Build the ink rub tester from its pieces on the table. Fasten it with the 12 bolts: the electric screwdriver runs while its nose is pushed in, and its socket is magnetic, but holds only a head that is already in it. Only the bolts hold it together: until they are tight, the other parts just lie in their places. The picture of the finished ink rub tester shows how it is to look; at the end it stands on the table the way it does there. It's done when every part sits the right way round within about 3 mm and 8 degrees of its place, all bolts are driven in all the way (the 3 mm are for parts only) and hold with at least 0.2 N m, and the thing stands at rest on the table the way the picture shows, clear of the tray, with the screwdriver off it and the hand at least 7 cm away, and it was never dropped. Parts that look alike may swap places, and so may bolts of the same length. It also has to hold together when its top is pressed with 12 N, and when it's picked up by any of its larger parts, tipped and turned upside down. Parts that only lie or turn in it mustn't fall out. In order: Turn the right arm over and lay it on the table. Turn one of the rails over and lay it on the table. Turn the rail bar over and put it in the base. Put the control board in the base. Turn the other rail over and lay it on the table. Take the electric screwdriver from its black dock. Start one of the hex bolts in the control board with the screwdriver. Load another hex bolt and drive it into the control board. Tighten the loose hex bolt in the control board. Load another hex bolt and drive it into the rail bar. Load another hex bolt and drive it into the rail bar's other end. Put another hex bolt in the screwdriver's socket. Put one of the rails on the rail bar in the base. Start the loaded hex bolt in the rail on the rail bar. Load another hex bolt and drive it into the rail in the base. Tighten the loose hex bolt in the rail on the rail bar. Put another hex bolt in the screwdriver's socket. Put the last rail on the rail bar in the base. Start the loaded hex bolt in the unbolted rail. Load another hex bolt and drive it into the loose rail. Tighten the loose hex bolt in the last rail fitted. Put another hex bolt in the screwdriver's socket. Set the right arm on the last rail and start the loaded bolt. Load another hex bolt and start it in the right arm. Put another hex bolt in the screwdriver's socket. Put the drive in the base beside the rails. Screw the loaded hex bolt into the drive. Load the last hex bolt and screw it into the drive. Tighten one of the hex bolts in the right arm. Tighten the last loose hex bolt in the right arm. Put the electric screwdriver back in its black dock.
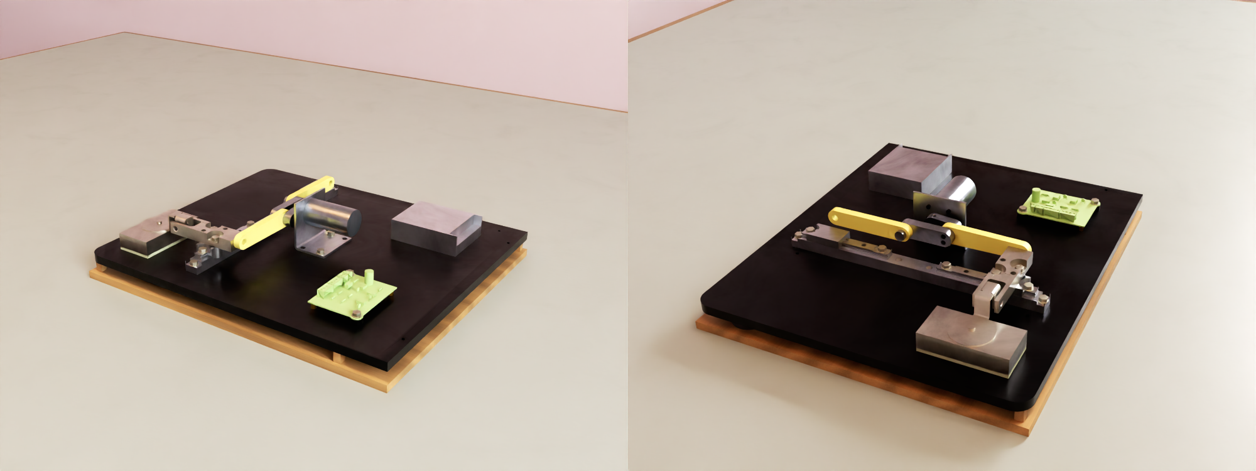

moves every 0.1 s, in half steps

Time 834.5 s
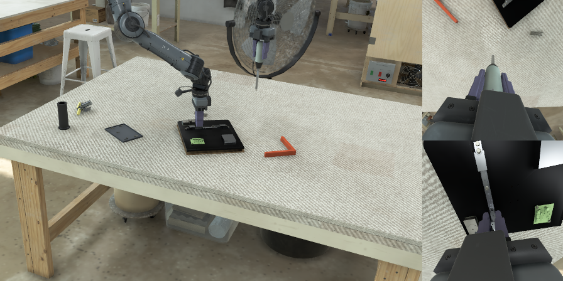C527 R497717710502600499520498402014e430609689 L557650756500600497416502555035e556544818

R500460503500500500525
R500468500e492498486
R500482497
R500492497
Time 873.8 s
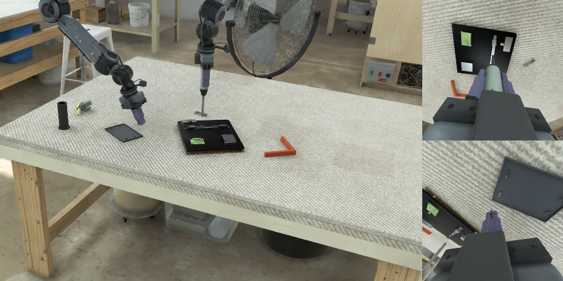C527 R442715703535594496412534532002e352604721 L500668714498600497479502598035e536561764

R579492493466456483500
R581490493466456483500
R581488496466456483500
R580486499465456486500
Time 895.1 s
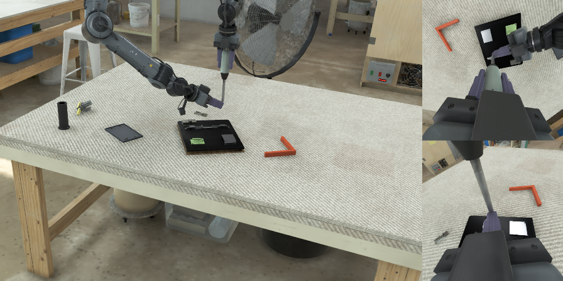C527 R523690702581546537541501409000e405607672 L519646702501600498401502516035e541551767

R502500503500516500500 L500500500
R501500504500524500500
R501498502500522500500
R503498498500506500500 L499498498498500501500
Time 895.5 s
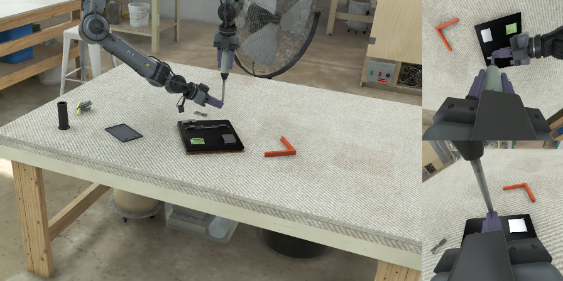C527 R523690703585546525528501404001e400610676 L519647703501600498401502516035e540551766

R503498498500492500500
R503498498499490498500
hold
R501500502502500499500
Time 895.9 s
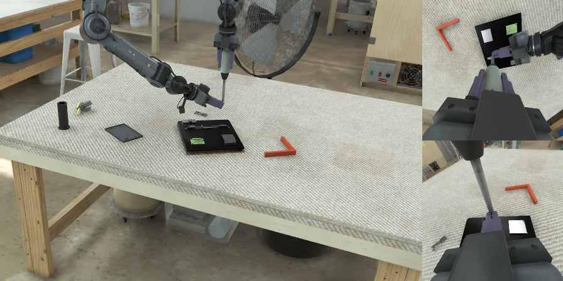C527 R523690702584546529533501405002e402609675 L519647703502600498401502516035e541551767

hold
R502498499
hold
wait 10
L500500500500508503500
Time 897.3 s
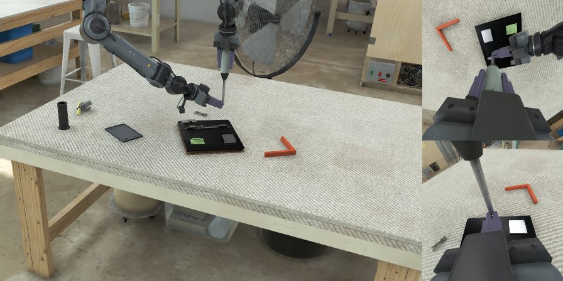C527 R523690702584546529532501405002e402609675 L519647703502600498401502516035e541551767

L502500499500524503500
L502500499500534503500
L500500500500536503500
L500500500498536501500
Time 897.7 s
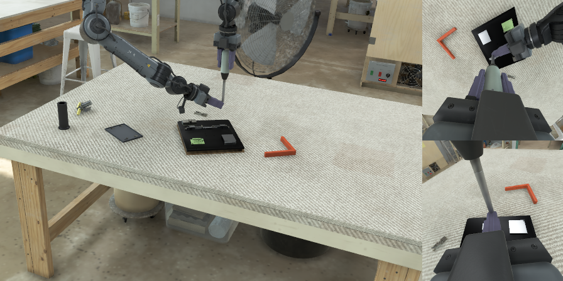C527 R523690702584546529532501405000e402609675 L519647703501600497407502537035e541549766

L500500500500536500500
L499502498501528502500
Le499492496
hold
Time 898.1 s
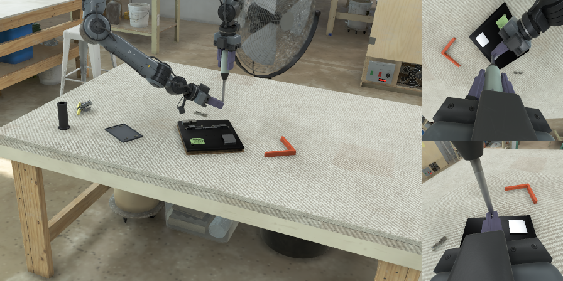C527 R523690702584546529532501405002e402609675 L519647703500600498416502555035e540547765

L500500500
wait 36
R500498500500500500514
R500498500500500500509
hold
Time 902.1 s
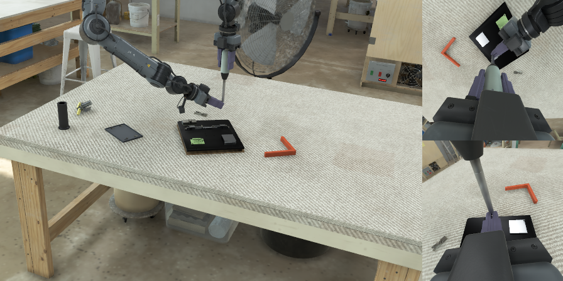C527 R523690702584546529532501405002e402610674 L519647703500600498416501555035e541547765

hold
hold
hold
R496504498
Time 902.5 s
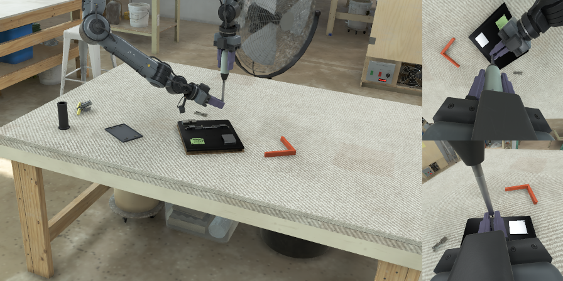C527 R523689703584546529532501405011e401610674 L519647703500600497416501555035e541547766

R490508493
R477514489500502500500
R461520486504506502500
R447522491512514506505 L497498500
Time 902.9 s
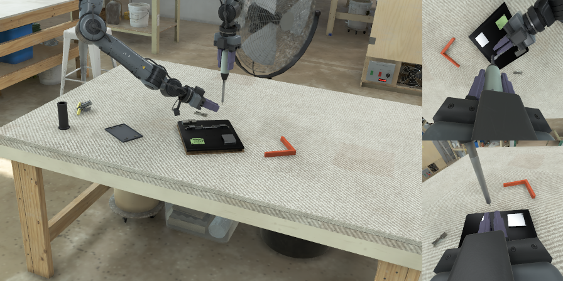C527 R517693700584546527529504404011e398610674 L519647703500600498416501555035e541547766

R438518496523528511500 L487504499
R432516502529538516503 L472512503
R430518506532542517500 L450522509
R432518505532544517500 L433532514
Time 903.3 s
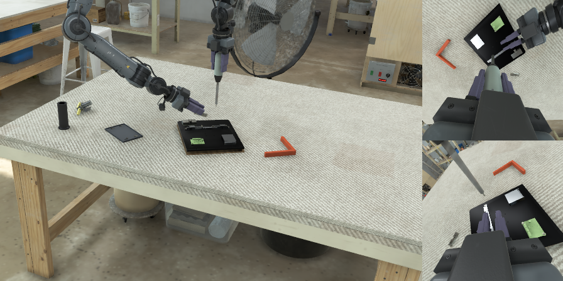C527 R502697700585551514499527404016e383611681 L511651705500600497416501555035e539550764

R430518506532544517500e440496540 L420538516
R430516506533544518500 L413540516
R433514506533544518500 L413540516
R435514510532544517503 L419540514
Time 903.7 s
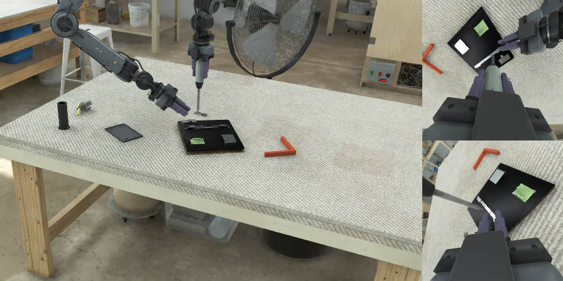C527 R486700702579561500464547420014e370610689 L492660708500600498416501554035e534558761

R433514509532544517500 L439540512
R430516506532544517500 L463538507
R432518505532542517500 L484532502
R431520508533542518505 L497522500
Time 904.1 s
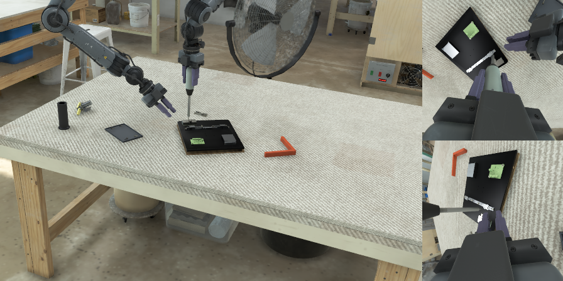C527 R470704704569572492435557450019e360607699 L485668710500600498416501554035e528565758

R430520506533544518500 L503510500
R427520505530544518500e465484527
R426518504530542518500 L500498500
R428518503532542517500 L499498498499500498500
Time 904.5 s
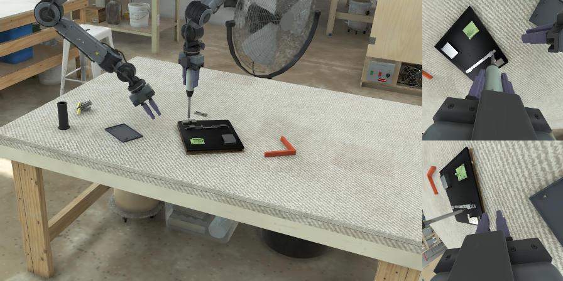C527 R453709705555583490417554489019e352604705 L485669710500600497416501554035e528566759

R427516505533542518500
R425516509533544518505
R427514511532544517500
R428516513533544518503
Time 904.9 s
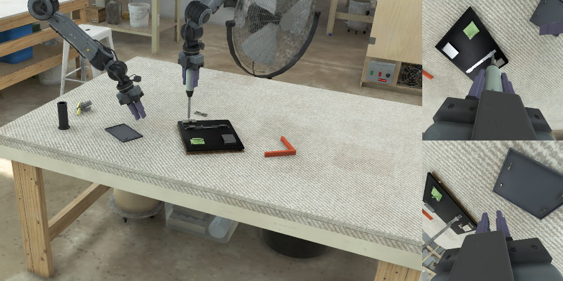C527 R437712708541591496414540531022e346599711 L485669710500600497416502554035e528566758

R426518514533542518500
R426516514532542517500
R425514515533544518500e483484514
R428512513532542517500
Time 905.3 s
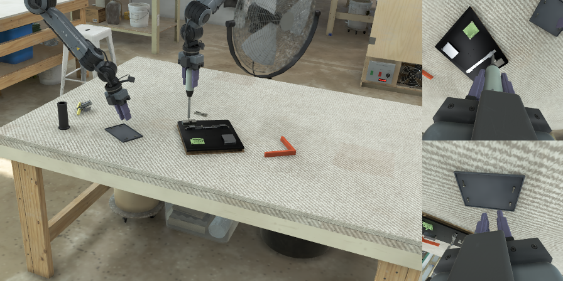C527 R420715712529595508426517565022e341596716 L485669710500600497416502554035e528566758

R437512508529538516500
R450510509525530514500
R467506506516520508505
R482504503509512506500
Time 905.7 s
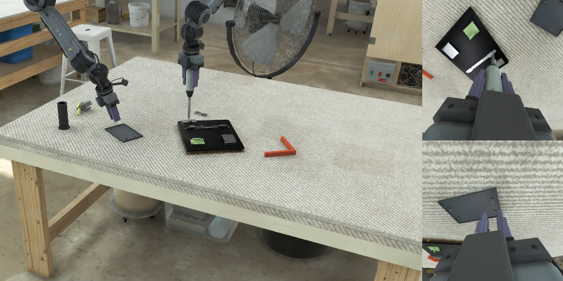C527 R411717714523596518440500580022e340594718 L485669709500600497416502554035e528566758

hold
R500500497
R500500497500500500497
hold
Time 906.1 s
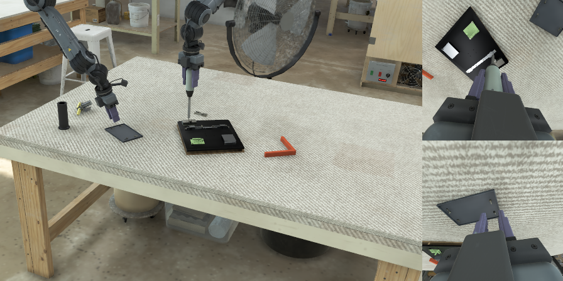C527 R410717713523596519441498581027e340594718 L485669709500600497416502554035e528566758

hold
hold
hold
hold
hold
R500500500
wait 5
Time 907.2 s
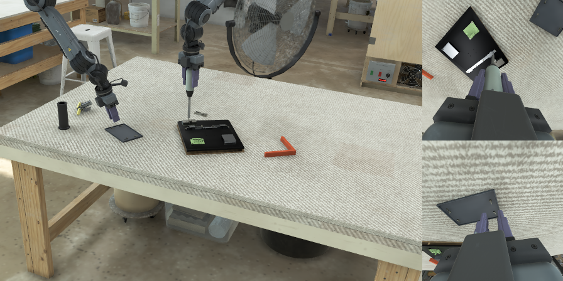C527 R410717713523596519441498581024e340594718 L485669710500600497416502554035e528566758

hold
hold
hold
hold
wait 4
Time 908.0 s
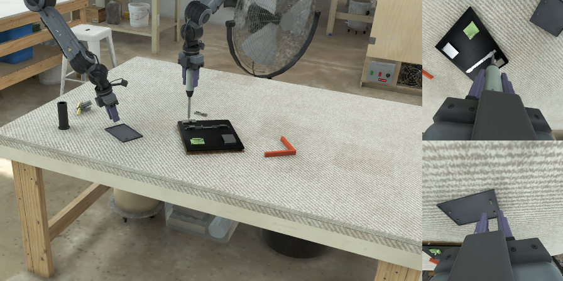C527 R410717713523596519441498581024e340594718 L485669709500600497416502554035e528566758

hold
hold
hold
hold
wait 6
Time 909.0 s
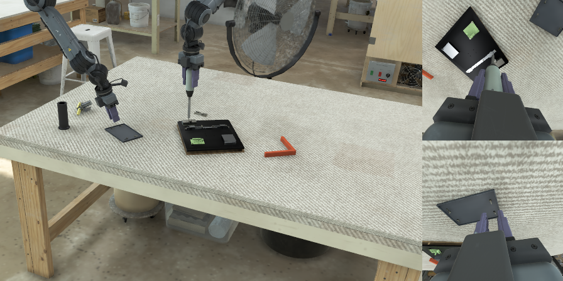C527 R410717713523596519441498581024e340594718 L485669710500600497416502554035e528566758

hold
hold
hold
hold
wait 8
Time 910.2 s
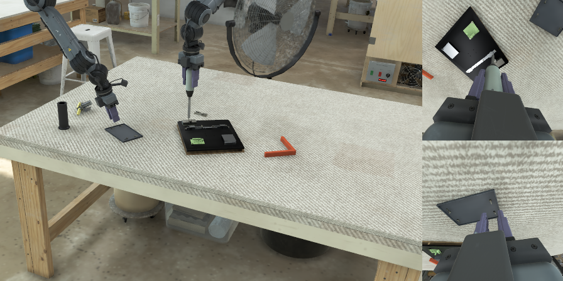C527 R410717713523596519441498581024e340594718 L485669710500600497416502554035e528566758

hold
hold
hold
hold
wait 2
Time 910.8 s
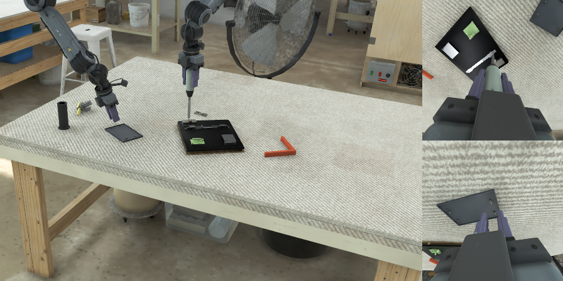C527 R410717713523596519441498581024e340594718 L485669709500600497416502554035e528566758

hold
hold
hold
hold
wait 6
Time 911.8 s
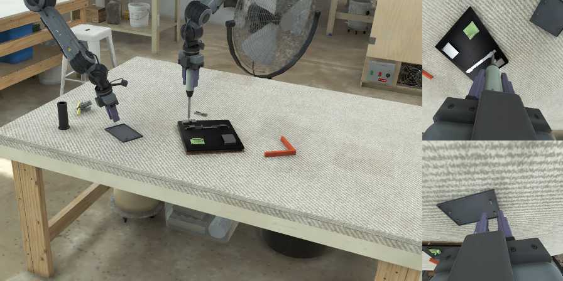C527 R410717713523596519441498581024e340594718 L485669710500600497416502554035e528566758

hold
hold
hold
hold
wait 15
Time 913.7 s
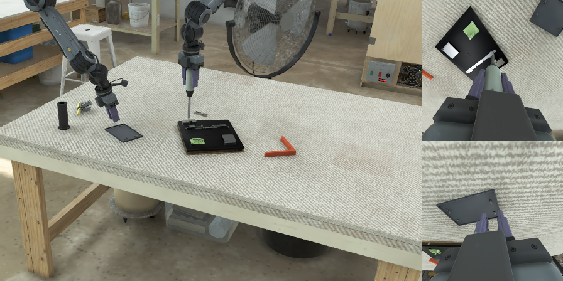C527 R410717713523596519441498581024e340594718 L485669710500600497416502554035e528566758

hold
hold
hold
hold
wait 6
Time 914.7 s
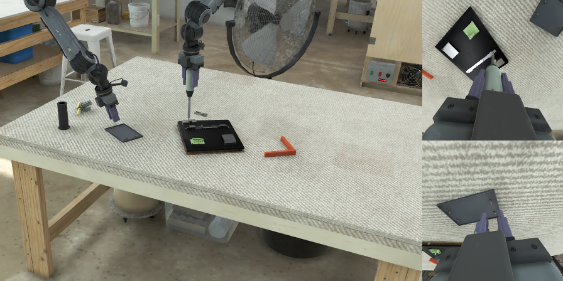C527 R410717713523596519441498581024e340594718 L485669709500600497416502554035e528566758

hold
hold
hold
hold
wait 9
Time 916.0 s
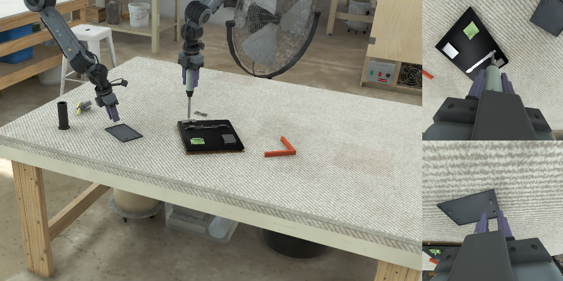C527 R410717713523596519441498581024e340594718 L485669710500600497416502554035e528566758

hold
hold
hold
hold
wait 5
